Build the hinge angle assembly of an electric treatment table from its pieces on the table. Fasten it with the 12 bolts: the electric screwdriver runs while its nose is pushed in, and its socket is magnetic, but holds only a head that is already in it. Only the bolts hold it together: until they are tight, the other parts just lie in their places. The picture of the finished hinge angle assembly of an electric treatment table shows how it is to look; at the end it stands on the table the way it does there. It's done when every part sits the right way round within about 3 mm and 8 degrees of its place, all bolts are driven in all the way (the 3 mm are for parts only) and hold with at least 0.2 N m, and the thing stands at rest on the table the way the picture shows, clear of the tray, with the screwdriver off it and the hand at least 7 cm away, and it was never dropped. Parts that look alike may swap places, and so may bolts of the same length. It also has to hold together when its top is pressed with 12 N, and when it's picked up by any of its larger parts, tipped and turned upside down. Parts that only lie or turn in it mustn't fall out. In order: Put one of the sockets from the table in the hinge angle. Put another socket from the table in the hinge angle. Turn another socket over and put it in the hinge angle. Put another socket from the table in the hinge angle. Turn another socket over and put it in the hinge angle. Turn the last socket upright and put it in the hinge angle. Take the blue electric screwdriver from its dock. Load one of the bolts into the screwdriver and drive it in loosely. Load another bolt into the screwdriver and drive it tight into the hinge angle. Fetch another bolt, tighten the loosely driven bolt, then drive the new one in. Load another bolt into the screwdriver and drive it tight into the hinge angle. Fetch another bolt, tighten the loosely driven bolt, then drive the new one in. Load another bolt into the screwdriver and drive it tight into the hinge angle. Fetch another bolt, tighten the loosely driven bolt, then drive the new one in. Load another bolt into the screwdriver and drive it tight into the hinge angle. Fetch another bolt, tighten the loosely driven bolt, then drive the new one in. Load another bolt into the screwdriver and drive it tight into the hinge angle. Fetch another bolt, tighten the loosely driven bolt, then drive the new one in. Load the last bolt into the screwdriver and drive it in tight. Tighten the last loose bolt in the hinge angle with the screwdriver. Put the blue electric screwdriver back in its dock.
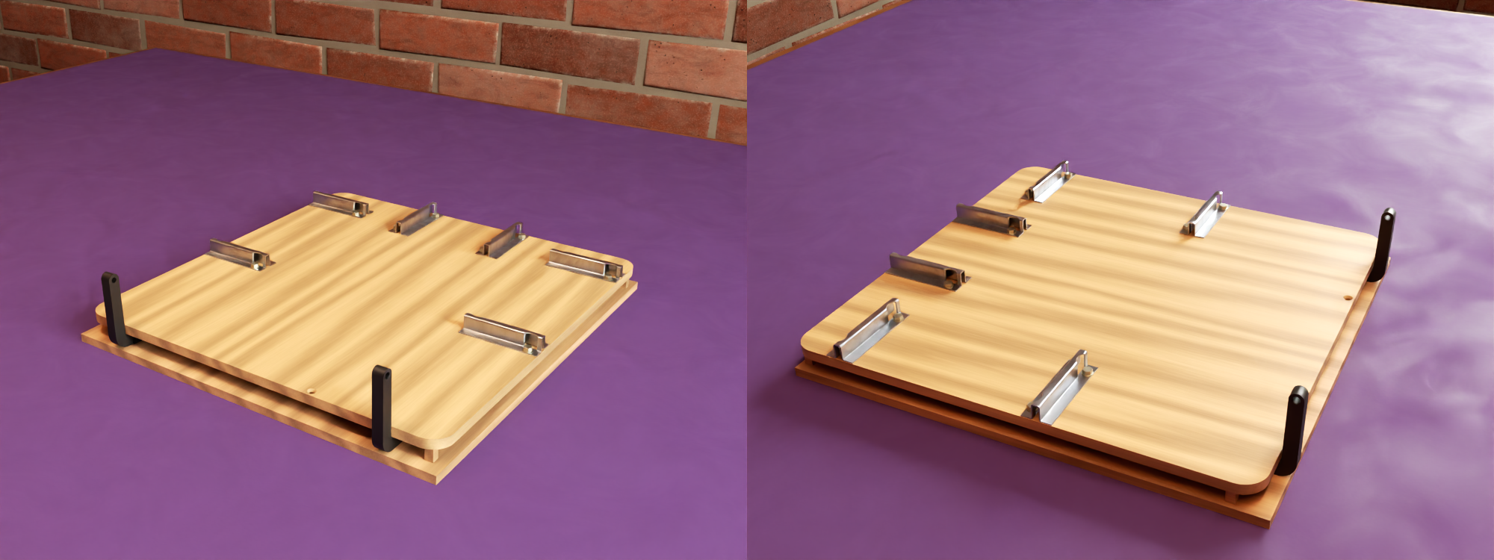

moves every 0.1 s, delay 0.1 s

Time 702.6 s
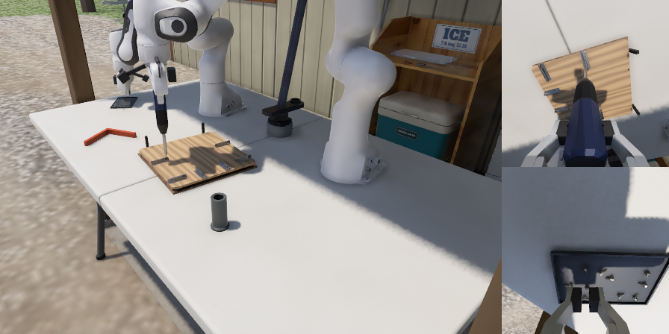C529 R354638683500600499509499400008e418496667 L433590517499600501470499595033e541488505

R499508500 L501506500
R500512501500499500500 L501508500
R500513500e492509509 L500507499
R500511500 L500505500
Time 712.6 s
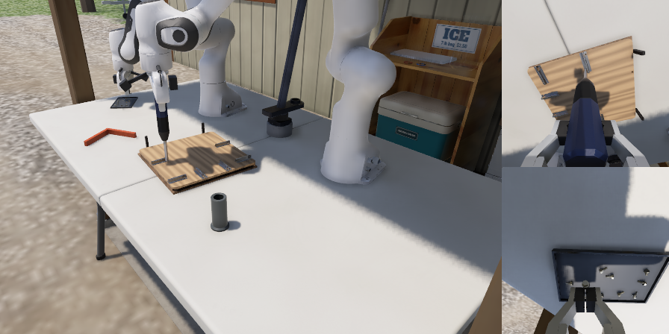C529 R354638683500600500510499401002e419496669 L433596517499600501470499595033e539489505

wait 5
R500498499 L500500500500499499500
R501493496500501499500 L500500500500495499500
R504489488501503497500 L500495500500493499500
R509489473501507493500 L500482500500493500500
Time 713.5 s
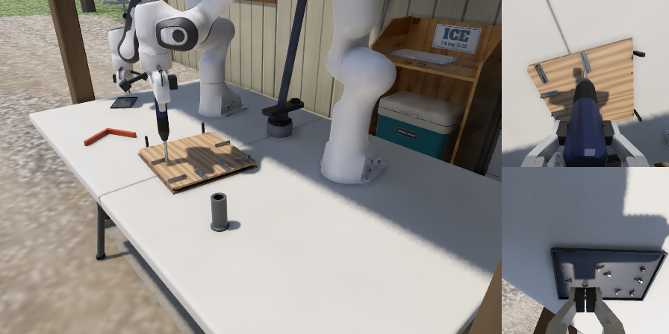C529 R354636682501600500509500400002e420495668 L433596517499600501465499594033e539489505

R513491459500510489500 L498469501500496500500
R515490452500512487500 L491461504
R516489449499513487500 L483461507500501500500
R516489447499513486500 L473460510500502500500
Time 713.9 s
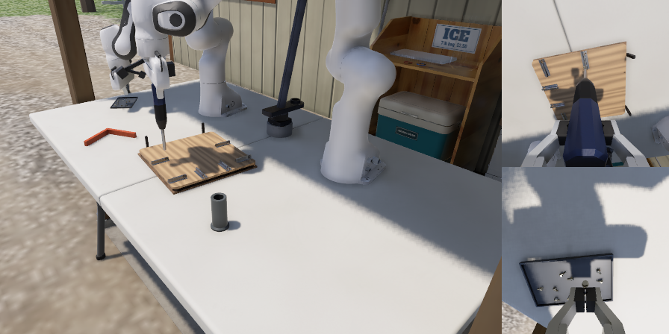C529 R360632665516599499493500400002e423491660 L431584518500600501461499592033e542488506

R516490447498513486500 L467461512500503500500
R516490446497513486500 L465462513500503500500
R516489446496513487500 L464463513500503501500
R516489446495514487500 L464463513500503501500
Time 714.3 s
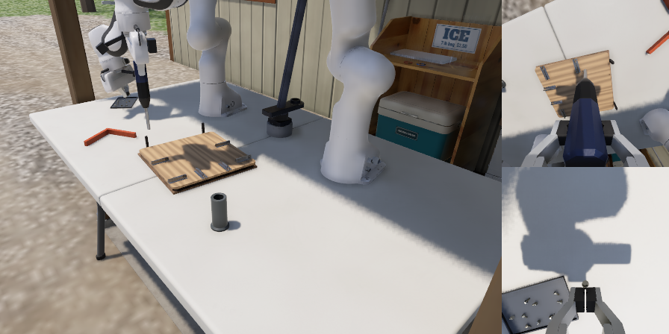C529 R366627643533594491474500403002e426489653 L418568523500600500464500593033e536491506

R515489447495514487500 L465464513
R516489447494513487500 L466464512500502501500
R516489446493513487500 L468467511501503501500
R515489446492514487500 L473473510
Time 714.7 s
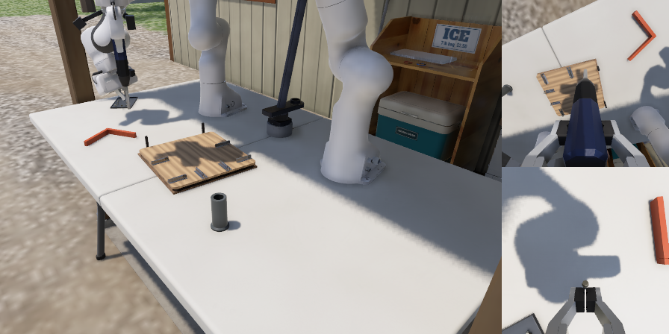C529 R373623621546586478456500410002e426488648 L404554528500600500468500595033e524498506

R515490446492514488500 L480482508500501500500
R515489446492514489500 L488495505500501500500
R516489447491514489500 L494503502
R516489447490514489500
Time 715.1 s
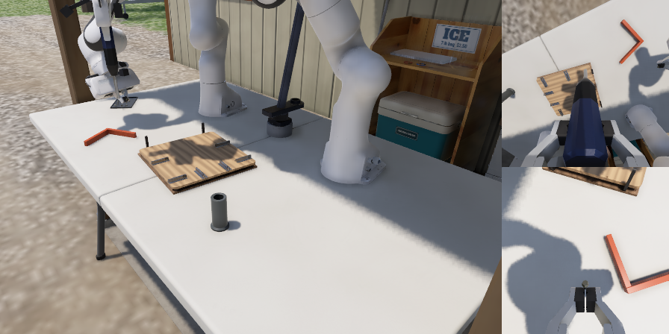C529 R379618599553575460439500421002e426489645 L397549531500600501470499595033e514507509

R516489447490514490500 L500500501
R515488447490514490500
R514488446489514491500
R514489446488514492500
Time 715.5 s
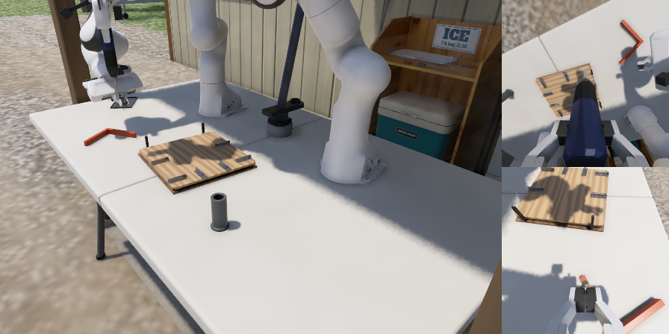C529 R386613574552559438423501436002e425489642 L397549531500600501470499595033e514508509

R514489446488514492500e492504497
R514489446488514492500
R513489447488514493500
R513489448488514494500
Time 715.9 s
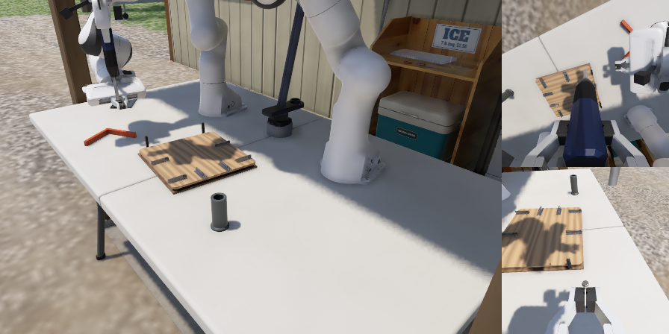C529 R390609554545544422413500450002e422491640 L397549531500600501470499595033e514508509

R512490452489513495500
R510491459490511496500
R508493468492509497500
R506495478494507498500
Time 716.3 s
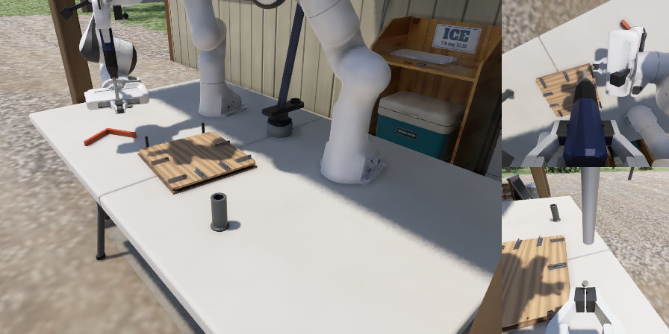C529 R395605536533529410406500465002e418493637 L397549531500600501470499595033e514508509

R504497486497504499500
hold
hold
R500500500
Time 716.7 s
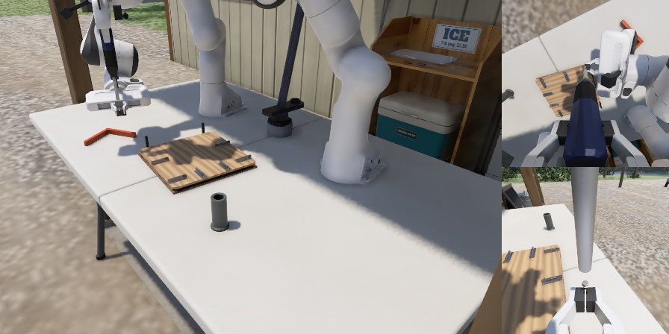C529 R396604531529525408405500470002e416495635 L397549531500600501470499595033e514508509

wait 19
L500500500500498500500
L500502500500494500500
L500504500500490500500
L500505500500488500500
L500506499500487500500
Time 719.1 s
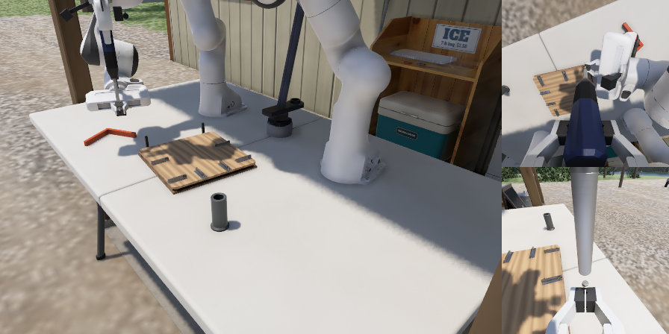C529 R396604531529525408405500470002e416495635 L397551531500600501462499593033e514507509

L501506499499488500500
L501505500499490500500
L500503501500493501500
R500499500 L500504500500496500500
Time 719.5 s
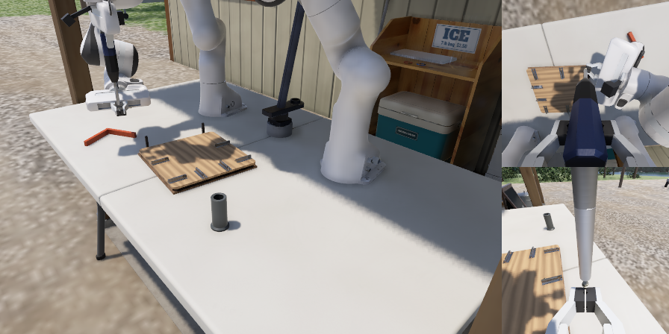C529 R396604531529525408405500470002e416495636 L397553531500600500447500585033e515507509

L500503499500498500500
L500503500
L500501499
L500501500
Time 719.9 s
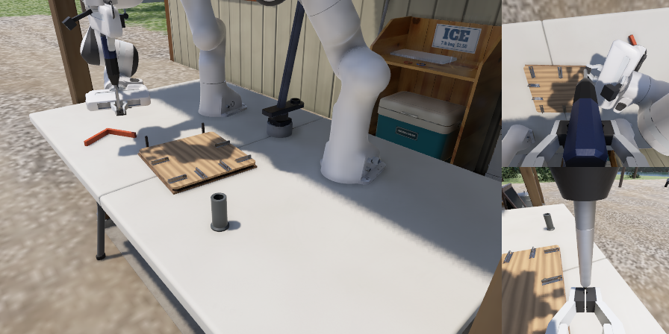C529 R396604531529525408405500470002e416495635 L397556531500600500443499582033e515507509

L500501500
L500501500
hold
hold
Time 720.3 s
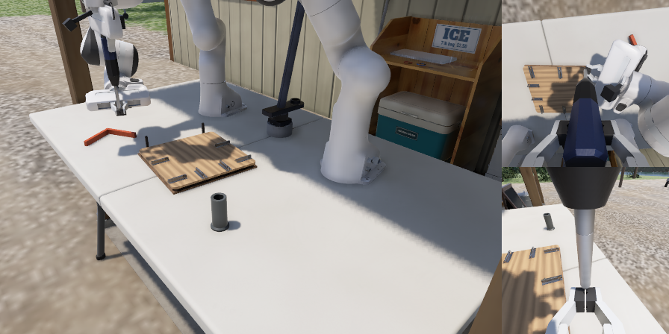C529 R396604531529525408405500470002e416495635 L397556531500600501443499582033e515506509

hold
L500500500
hold
hold
hold
R500500500499500500500
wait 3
R500499500
hold
hold
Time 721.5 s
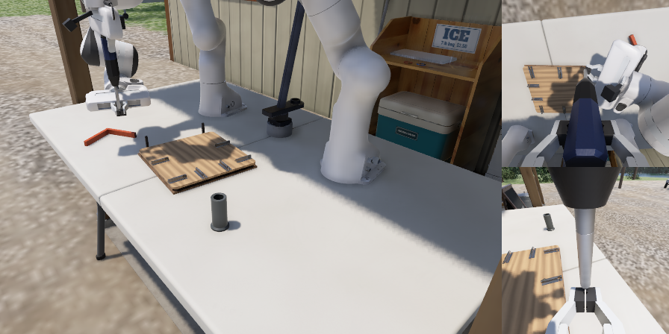C529 R396604531529525407405500470002e416495636 L397556531500600500443499582033e515506509

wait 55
R500499500500500500514
R500500500500500500510
hold
hold
hold
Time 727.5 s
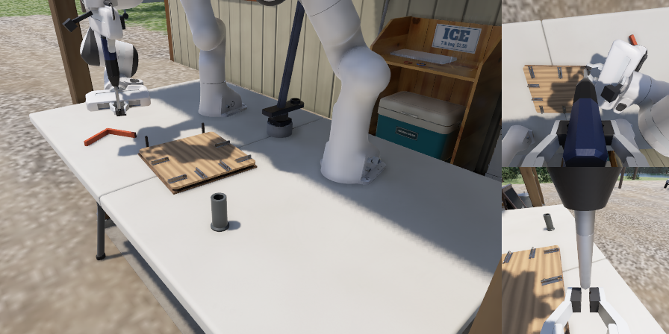C529 R396604531529525407405500470012e416495636 L397557531500600500443500582033e515506509

hold
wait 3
R498499504
R496497510500500500497
R492500519503501499506 L501496499
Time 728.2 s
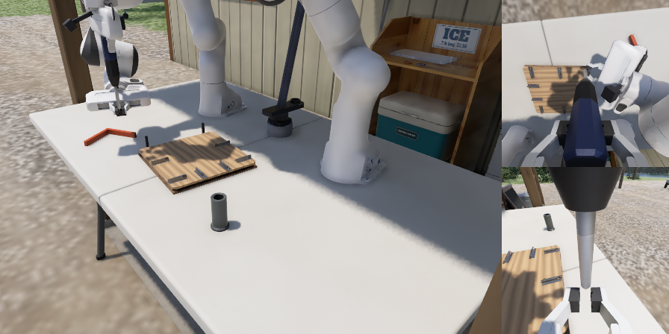C529 R396604531529525408405500470012e416495636 L397557531500600500443499582033e515506509

R489505526508502499500 L503492498500501500500
R486512530513503497500 L508498494500503500500
R485516530516504495500 L516513490500505500500
R485519529517505492500 L524528484500508500500
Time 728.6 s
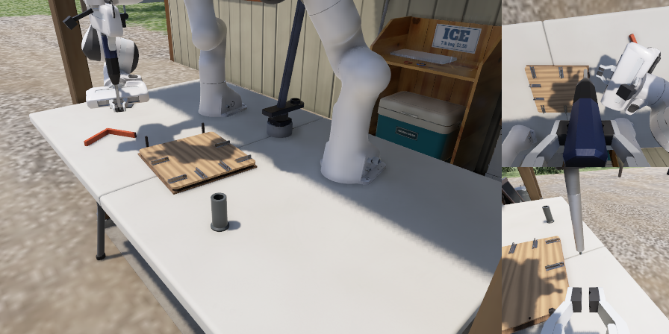C529 R392606541527533410404505473008e421491637 L398555530499600500445499583033e517505508

R486518528516505491500e498500505 L529532482500509500500
R486518528515506490500 L530533481500509500500
R486517528514507489500 L531534482500510499500
R486516528513508488500 L530533481500510499500
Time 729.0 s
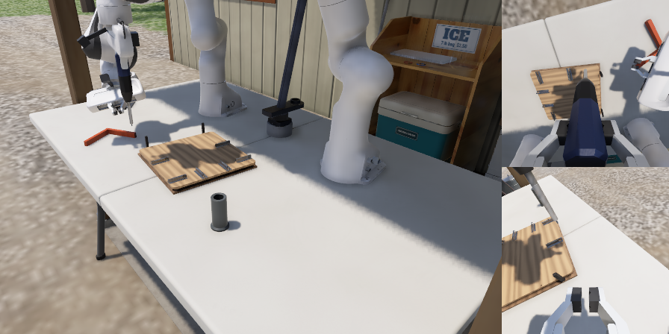C529 R386614554526549417404523483008e421491639 L409568523499600501455499590033e527496505

R486515529513509489500 L528532482500509500500
R486515529513510489500 L523530485500507500500
R486514529512510490500 L516527489500505499500
R486514530512511490500 L509520495
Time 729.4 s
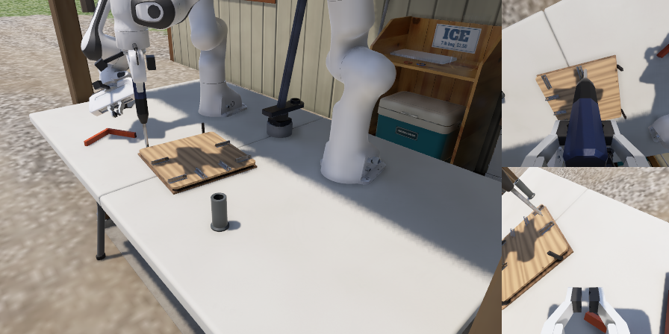C529 R380620566526559424409541501008e420492641 L420583515499600501468499595033e534492503

R486514531513511491500 L504515498
R486513532514511492500 L501508500
R486512532514511493500
R486511532514511493500
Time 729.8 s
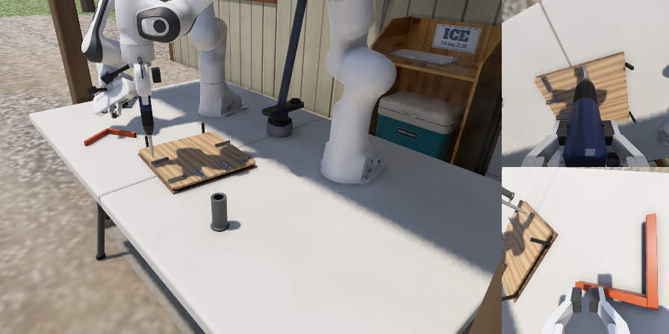C529 R375626579523569431418552524008e418492642 L422590514500600501470499595033e533492503

R487511533513512493500
R487510534513513494500
R487509534513513494500
R486507534513513495500
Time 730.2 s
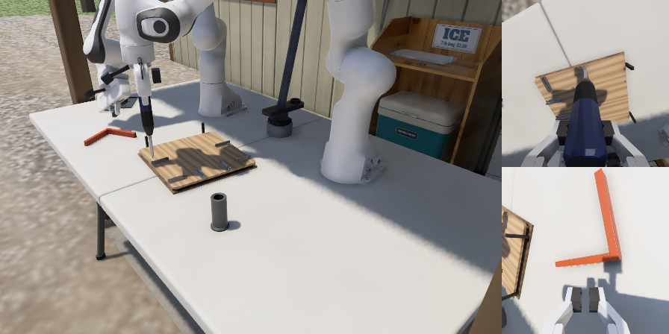C529 R369631593520579442430553547008e418493643 L422590514500600501470499595033e533492503

R487507535513514495500
R487506534513514496500
R488506534512514496500
R488504534512515497500
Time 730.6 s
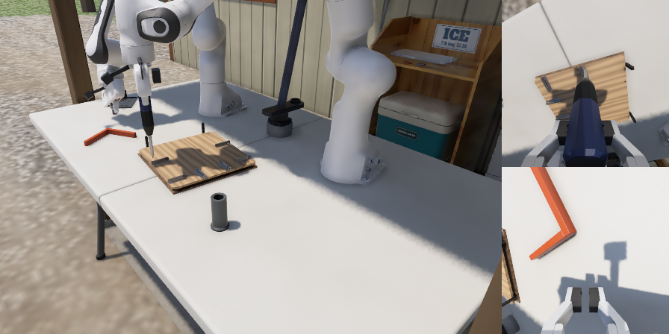C529 R364634607516587453446547570008e418493644 L422590514500600501470499595033e533492503

R488504535512515498500
R488503534512515498500
R488503534511515498500
R489502534511515498500
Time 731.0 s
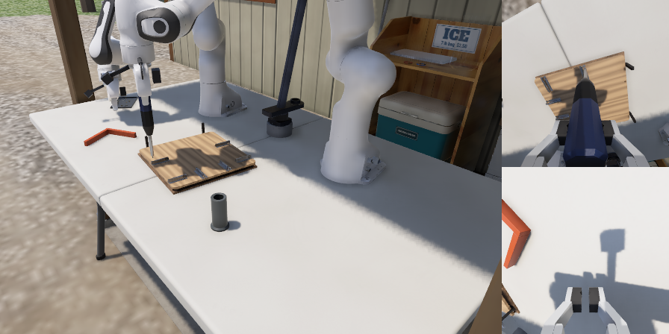C529 R359635622511593465465536587008e418493645 L422590514500600501470499595033e533492503

R488502535511516498500
R488501534510516499500
R489501534510517500500
R490500534510517500500
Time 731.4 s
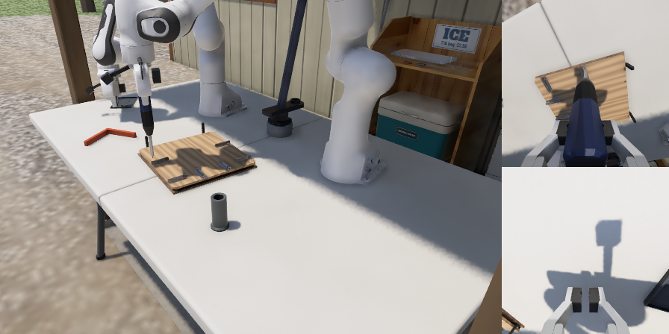C529 R354636637508597478488523597008e417493645 L422590514500600501470499595033e533492503

R491501533509517501500
R491500533509516502500
R492500532509516502500
R493500528508515502500
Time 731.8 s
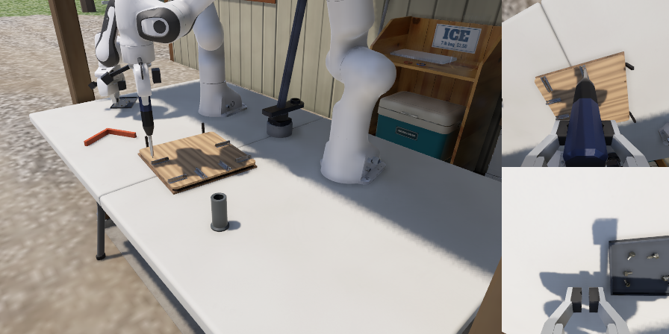C529 R351636651503599490512510599008e416494645 L422590514500600501470499595033e533492503

R494501523507513501500
R496504516505508501500
R497508509503504501500
R500508503
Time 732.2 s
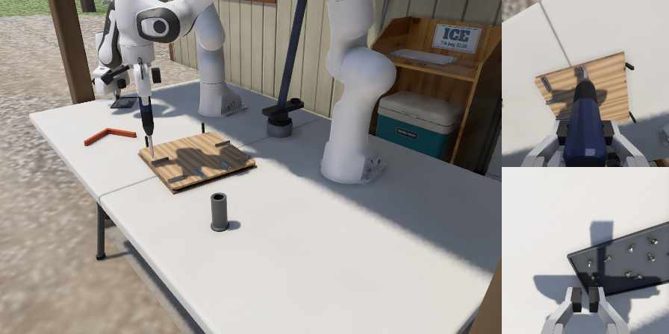C529 R348637661500600499530501595008e414495644 L422590514500600501470499595033e533492503

R500504500
R500500500500500500500
hold
hold
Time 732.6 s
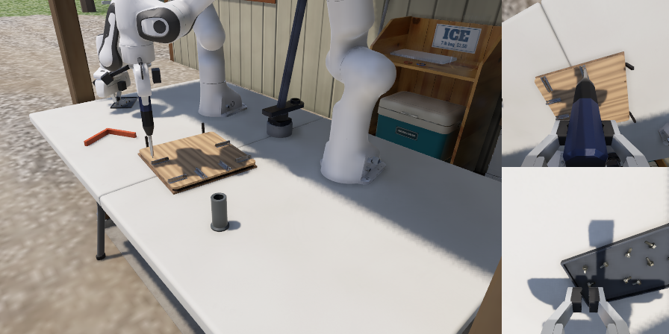C529 R348639662500600500532500595008e412497644 L422590514500600501470499595033e533492503

hold
R500500500
hold
hold
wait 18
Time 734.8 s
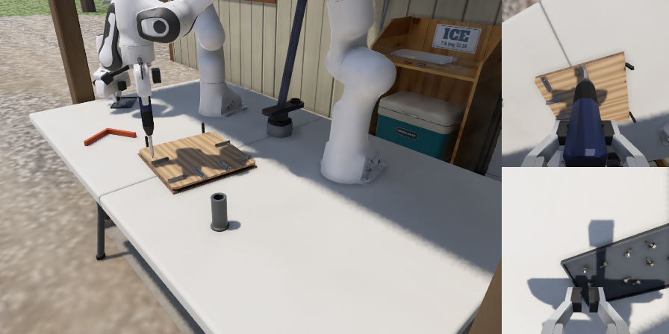C529 R348639662500600500532500595008e412497644 L422590514500600501470499595033e533492503

hold
hold
hold
hold
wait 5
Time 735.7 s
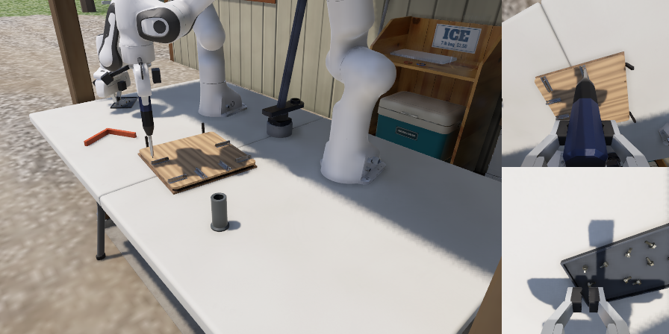C529 R348639662500600500532500595008e412497644 L422590514500600501470499595033e533492503

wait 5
L499500500
R500501500500498500500 L499503499
R500503500500496500500 L499507498
R500505501500494500500 L500509499
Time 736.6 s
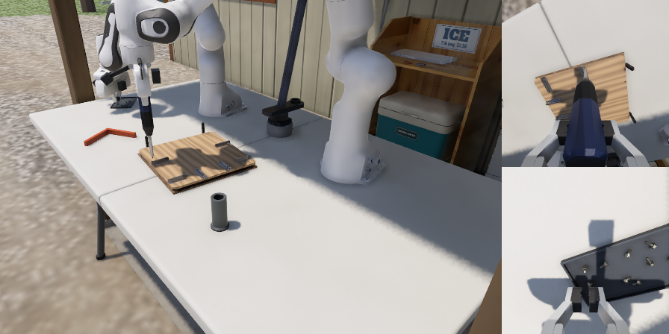C529 R348639662500600500531500595008e412497644 L422590514500600501470499595033e532493503

R500506501500492500500 L500508500
R499506501500491500500 L500504500
R499506500500491500500 L500502499
R500506501500493500500 L500501500
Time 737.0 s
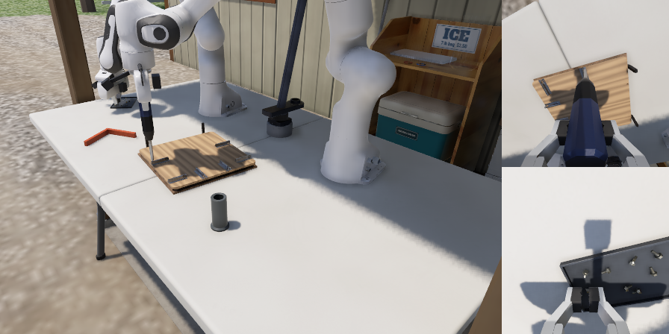C529 R348641662500600500520500598008e410498645 L422594513500600501470499595033e531494502

R500507500500494500500 L500501500
R500507500500496500500 L500501500
R500506501 L500501500
R500504501
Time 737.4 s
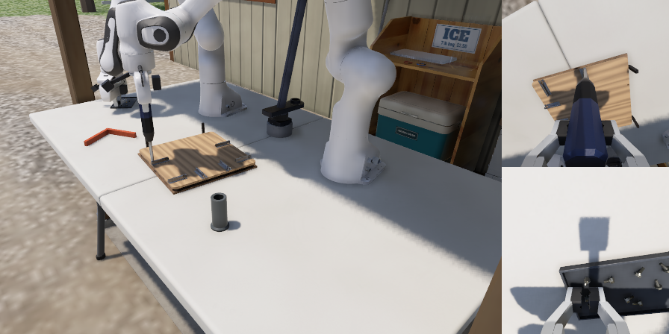C529 R348644662500600500511500599008e408500646 L422595513500600501470499595033e530494502

R500503500
hold
hold
hold
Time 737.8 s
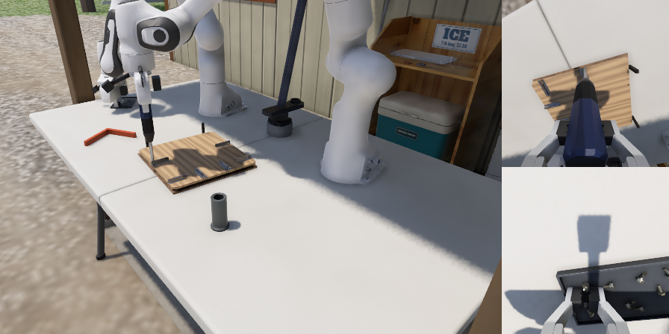C529 R348645662500600500511500599008e407501646 L422595513500600501470499595033e530494502

hold
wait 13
R500500500500500500492 L500500500
L501502500
L502504500
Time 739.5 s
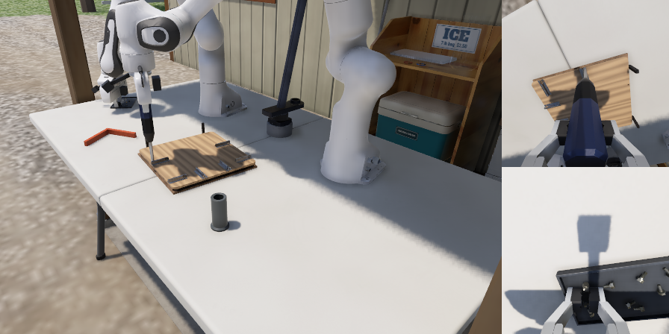C529 R348645662500600500511500599008e407501646 L422595513500600501470499595033e530494502

L502506500
L501505500500500500500
L501505500
R500498500
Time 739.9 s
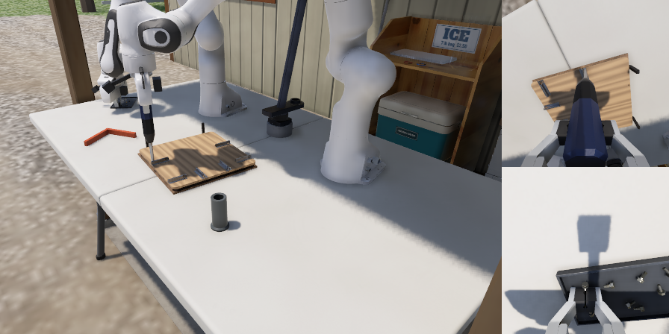C529 R348645662500600500511500599002e407501646 L422596513499600501470499595033e530494502

R500494500
R499489500
R499485499 L501505500
R499484500
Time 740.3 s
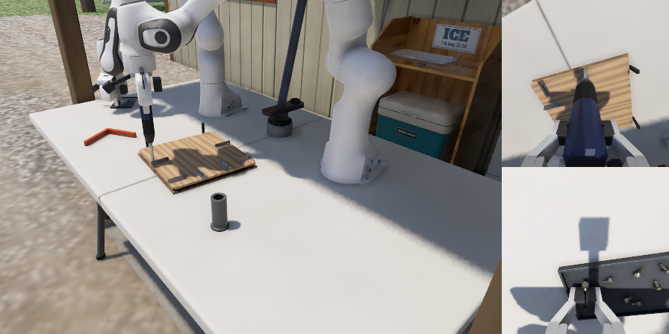C529 R348643662500600500511500599002e409499646 L422596513499600501470499595033e530494502

R500488500
R500493500 L501505500
hold
hold
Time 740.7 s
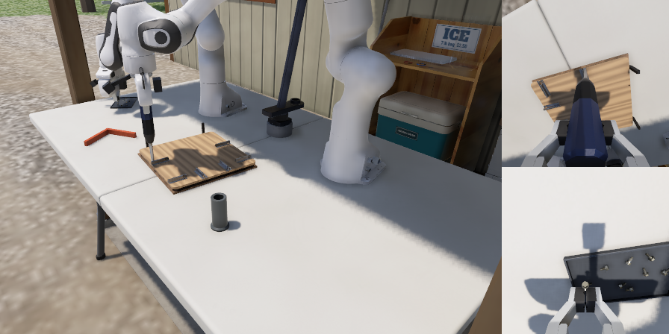C529 R348638662500600500511500599002e413496645 L422596513499600501470499595033e530494502

hold
L501505500
hold
hold
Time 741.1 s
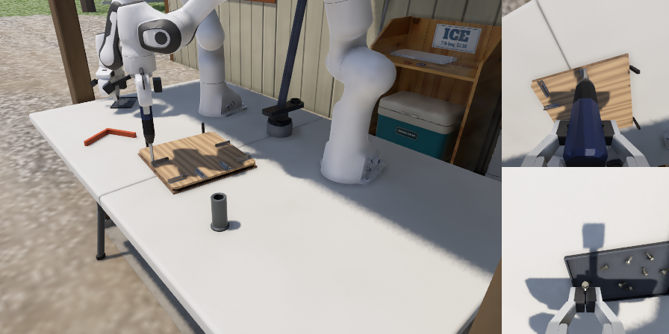C529 R347638662500600500511500599002e413496645 L422596513499600501470499595033e530494502

hold
L501505500
hold
hold
